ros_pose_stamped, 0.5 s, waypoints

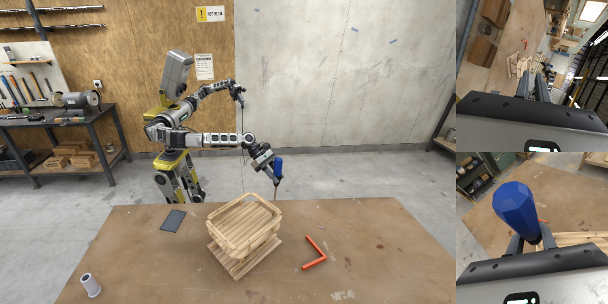R 715 -353 374, 72 -33 -61, -42 -91 0, 32. L 411 276 490, 59 -69 -42, 27 -32 91, 13. Base. Camera 739 -1111 944, -26 82 -51, 96 28 -4
right_pose: {position: {x: 0.7150, y: -0.3527, z: 0.3736}, orientation: {x: 0.876, y: -0.192, z: 0.433, w: 0.096}}
right_gripper: {position: 0.0318}
left_pose: {position: {x: 0.4107, y: 0.2755, z: 0.4899}, orientation: {x: 0.792, y: 0.290, z: 0.185, w: 0.505}}
left_gripper: {position: 0.0130}
base: {forward: 0.0000, left: 0.0000, turn_left: 0.000}

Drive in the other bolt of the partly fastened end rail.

right_pose: {position: {x: 0.7216, y: -0.4261, z: 0.3654}, orientation: {x: 0.869, y: -0.218, z: 0.430, w: 0.108}}
right_gripper: {position: 0.0219}
left_pose: {position: {x: 0.4103, y: 0.2755, z: 0.4899}, orientation: {x: 0.792, y: 0.290, z: 0.185, w: 0.505}}
base: {forward: 0.0000, left: -0.0001, turn_left: 0.000}
